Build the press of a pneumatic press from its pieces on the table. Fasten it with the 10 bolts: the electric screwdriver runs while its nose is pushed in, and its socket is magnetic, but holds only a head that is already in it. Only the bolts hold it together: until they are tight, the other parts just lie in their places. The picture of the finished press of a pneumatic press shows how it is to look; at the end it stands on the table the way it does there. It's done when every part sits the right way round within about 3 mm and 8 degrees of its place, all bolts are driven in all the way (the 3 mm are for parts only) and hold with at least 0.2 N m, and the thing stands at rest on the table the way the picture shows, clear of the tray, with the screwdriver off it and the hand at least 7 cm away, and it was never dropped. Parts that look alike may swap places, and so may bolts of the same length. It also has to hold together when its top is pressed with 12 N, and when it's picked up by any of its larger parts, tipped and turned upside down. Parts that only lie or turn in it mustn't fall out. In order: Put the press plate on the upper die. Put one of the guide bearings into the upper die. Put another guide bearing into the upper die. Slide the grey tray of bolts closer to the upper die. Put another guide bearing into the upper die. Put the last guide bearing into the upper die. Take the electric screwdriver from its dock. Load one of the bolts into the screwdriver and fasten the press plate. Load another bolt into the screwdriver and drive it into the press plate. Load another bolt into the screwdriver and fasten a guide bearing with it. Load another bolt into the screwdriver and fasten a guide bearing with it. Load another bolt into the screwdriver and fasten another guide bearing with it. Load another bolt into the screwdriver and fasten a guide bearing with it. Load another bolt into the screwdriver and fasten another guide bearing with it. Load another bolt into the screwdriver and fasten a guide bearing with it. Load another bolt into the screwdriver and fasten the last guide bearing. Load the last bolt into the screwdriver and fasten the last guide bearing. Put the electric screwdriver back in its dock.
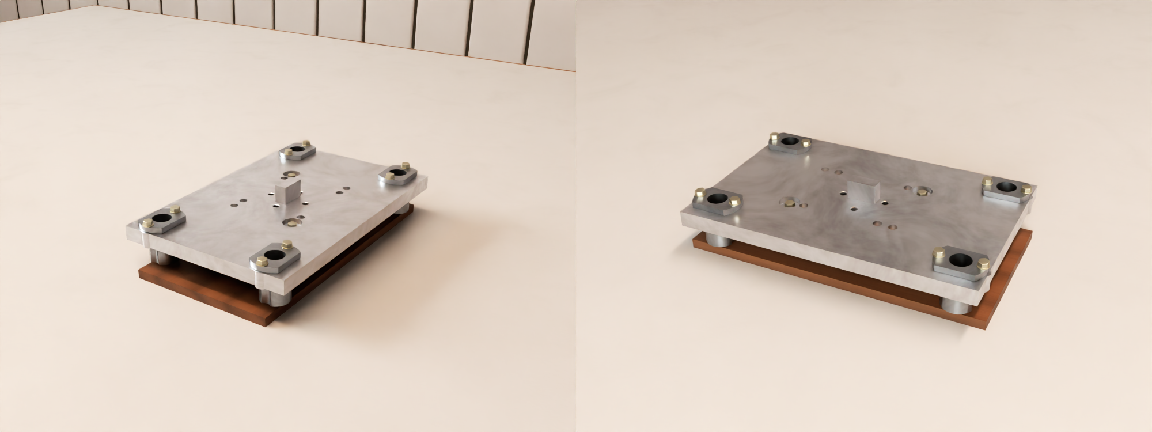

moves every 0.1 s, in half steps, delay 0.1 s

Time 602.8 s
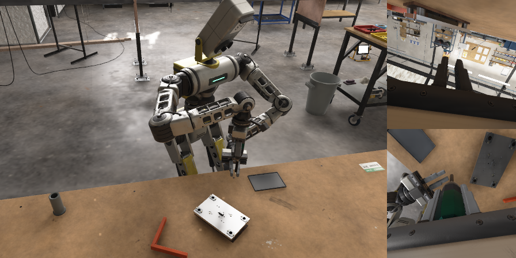C535 R548674469503600499471500404035e478638455 L548709474494512401600500493014e610672558

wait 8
R500498500
hold
hold
hold
hold
hold
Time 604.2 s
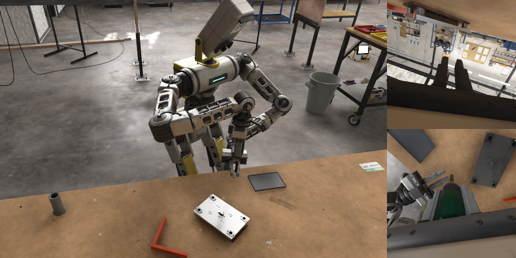C535 R548674469503600499471500404035e478638455 L548709474494512401600500493014e610672558

hold
hold
hold
hold
hold
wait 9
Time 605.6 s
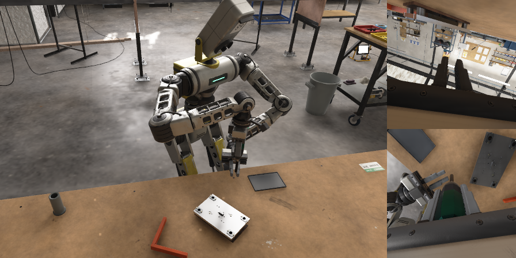C535 R548674469503600499471500404035e478638455 L548709474494512401600500493014e610672558

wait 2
R500500494 L503496503500500500505
R505506478 L510488515
R508512457 L520476530500498500511
R514520430 L532464549
R518526413 L539456561500500500510
R522530405e514504501 L542454564e554462548
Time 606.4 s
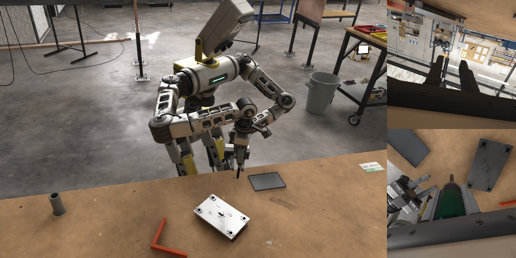C535 R550678457503600500471501404035e479640455 L554703482494512401600500494040e619667565

R522530402 L539456561498500501505
R520528404 L532464549
R517526412 L523472536499500498503
R512524431 L515480524
R509522453 L513486518
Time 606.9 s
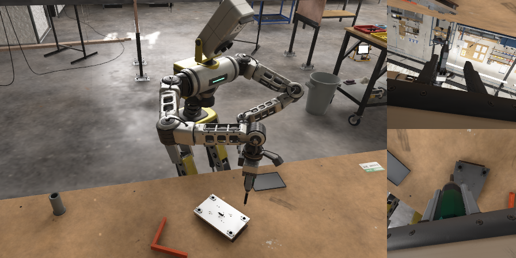C535 R555686433503600500471501404035e486641455 L562693495494512401600500494048e628660576

R506520474 L509490513
R504516486 L506494510
R500514494 L502496506
R502512499 L501498502500500500505
hold
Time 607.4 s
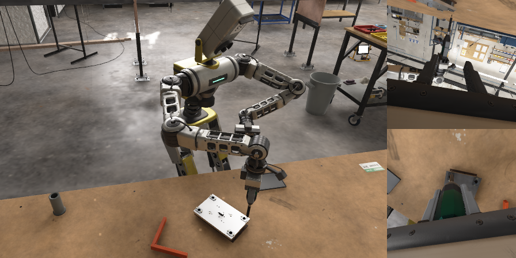C535 R556691427503600499471500404035e488643455 L564691498494512401600500494048e629659578

L500500500500500500497
hold
hold
hold
hold
hold
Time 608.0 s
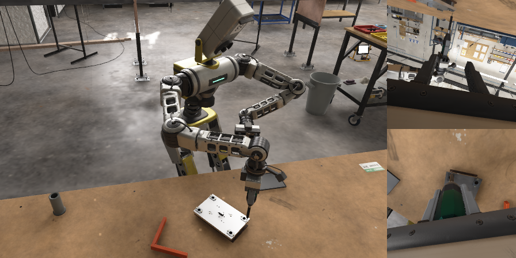C535 R556692427503600499471500404035e488643455 L564691498494512401600500494050e629659578

hold
hold
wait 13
R498498501
R500500503
R500502503
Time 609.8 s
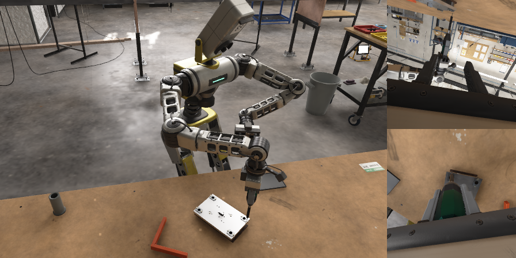C535 R556692427503600499471500404035e488644455 L564691498494512401600500494050e629659578

R501502502
R500502500
R500502500
R500502500
R502500499
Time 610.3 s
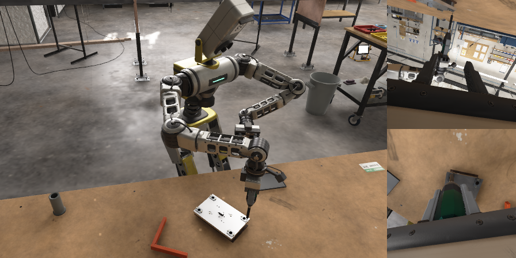C535 R556693427503600499471500404035e488644456 L564691498494512401600500494050e629659578

hold
R501498502
hold
R500498503
hold
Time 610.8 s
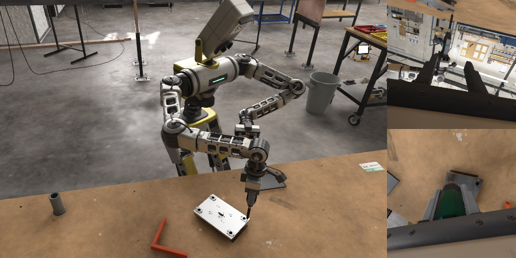C535 R557694427503600499471500404035e489644456 L564691498494512401600500494050e629659578

R498498501
R497498500
R499498498
hold
R500500500
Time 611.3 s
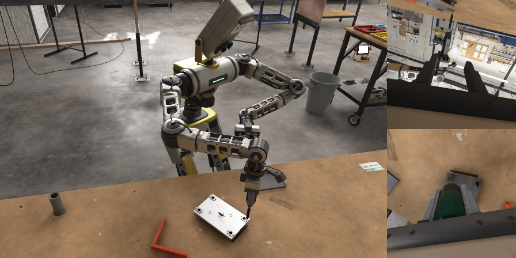C535 R556694427503600499471500404035e488644456 L564691498494512401600500494050e629659578

R501500502
hold
hold
hold
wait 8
R500502500
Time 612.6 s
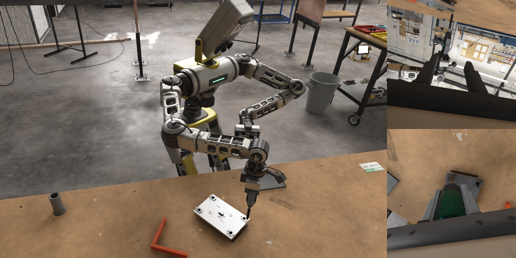C535 R557694427503600499471500404035e488644456 L564691498494512401600500494050e629659578

R500504500
R500504500
R500504500
R498504501
R498504501
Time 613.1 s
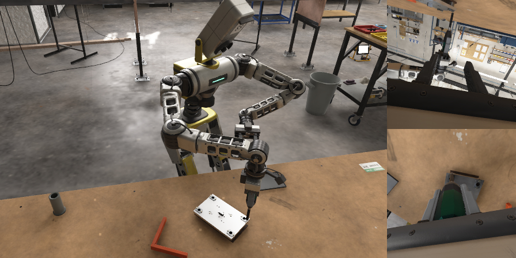C535 R557695427503600499471500404035e488645456 L564691498494512401600500494050e629659578

R500506500
hold
hold
hold
hold
R500506500
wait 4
R498506501
hold
